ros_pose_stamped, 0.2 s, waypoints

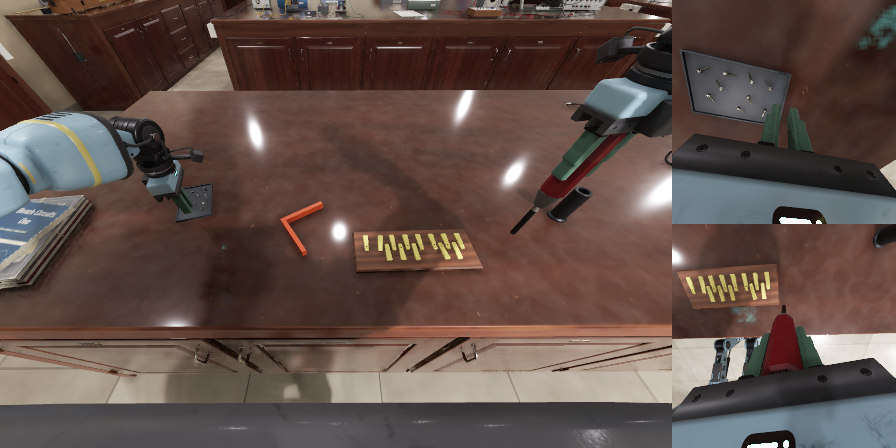R 500 -375 284, 0 0 -100, 20 -98 0, 33. L 649 410 50, -1 0 -100, -96 -29 1, 12. Base. Head 0 50. Camera 206 0 502, 64 0 -77, 0 -100 0
right_pose: {position: {x: 0.5003, y: -0.3748, z: 0.2843}, orientation: {x: -0.995, y: -0.101, z: 0.001, w: 0.001}}
right_gripper: {position: 0.0333}
left_pose: {position: {x: 0.6488, y: 0.4100, z: 0.0503}, orientation: {x: 0.804, y: -0.594, z: -0.003, w: 0.002}}
left_gripper: {position: 0.0119}
base: {forward: 0.0000, left: 0.0000, turn_left: 0.000}
head: {pan: -0.002, tilt: 0.873}

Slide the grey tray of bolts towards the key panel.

right_pose: {position: {x: 0.5003, y: -0.3745, z: 0.2860}, orientation: {x: -0.995, y: -0.101, z: 0.001, w: 0.000}}
right_gripper: {position: 0.0000}
left_pose: {position: {x: 0.6478, y: 0.4120, z: 0.0343}, orientation: {x: 0.804, y: -0.594, z: -0.002, w: 0.002}}
